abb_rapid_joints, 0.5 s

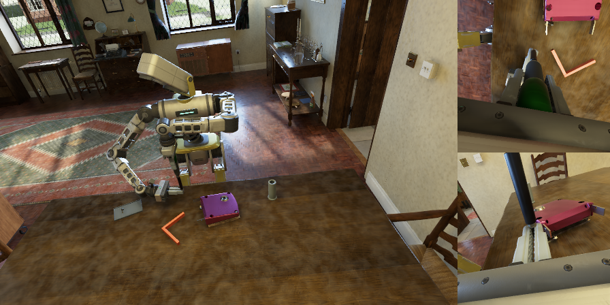R joints 15 50 -50 97 -30 45 -113, 368 -84 100, 16 99 -7, 99 -16 -1, 5. L joints 96 1 -83 90 -84 98 -5, 370 -77 275, 0 1 -100, 100 -8 0, 34. Torso joints 421. Base. Camera 1372 162 987, -82 2 -57, 10 99 -11
T_ROB_R: MoveAbsJ [14.9,50.3,-50.0,97.0,-30.4,44.8,-113.1], vmax, fine, tool0;
T_ROB_R: g_MoveTo 4.8;
T_ROB_L: MoveAbsJ [95.6,0.9,-82.9,89.6,-84.2,97.6,-5.4], vmax, fine, tool0;
T_ROB_L: g_MoveTo 34.1;
Set_torso [420.5];
Set_base [0.0,0.0,0.0];

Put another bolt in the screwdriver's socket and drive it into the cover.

T_ROB_R: MoveAbsJ [14.9,50.6,-49.8,97.9,-30.2,44.6,-112.9], vmax, fine, tool0;
T_ROB_R: g_MoveTo 0.0;
T_ROB_L: MoveAbsJ [95.6,0.9,-83.1,89.7,-84.4,97.6,-5.3], vmax, fine, tool0;
T_ROB_L: g_MoveTo 24.2;
Set_base [0.1,0.0,0.0];
